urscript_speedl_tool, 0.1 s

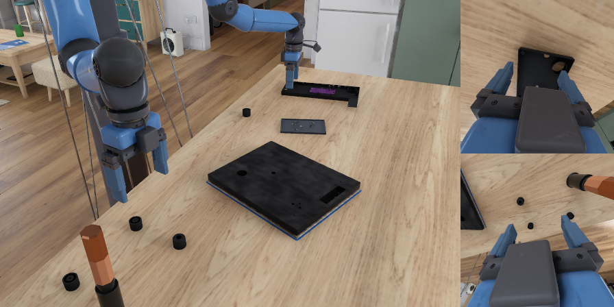R -179 421 602, 0 100 0, -58 0 -82, 94. L 224 590 1500, 0 100 -1, 31 1 95, 94. Base. Camera 638, -2 52 85, 100 4 0

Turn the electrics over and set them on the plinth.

speedl(in_tool([0.000, 0.000, 0.000, 0.00, 0.00, 0.00]), a=5) # right
rq_move(0) # right
speedl(in_tool([0.003, -0.011, 0.019, 0.00, 0.00, 0.00]), a=5) # left
rq_move(0) # left
set_base([0.000, 0.000, 0.00])
